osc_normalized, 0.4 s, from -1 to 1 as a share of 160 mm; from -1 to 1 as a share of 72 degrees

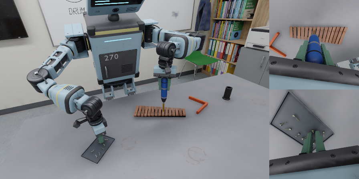R 511 -225 22, -1 0 -100, -98 -21 1, 10. L 458 159 205, -1 0 -100, -57 -82 0, 34. Base. Camera 1058 -186 585, -84 25 -49, 32 95 -7

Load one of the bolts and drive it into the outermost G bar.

[0.003, -0.002, -0.037, 0.000, 0.000, 0.000, 0.82, 0.006, 0.002, -0.016, 0.000, 0.000, 0.000, 0.64, 0.000, 0.000, 0.000]
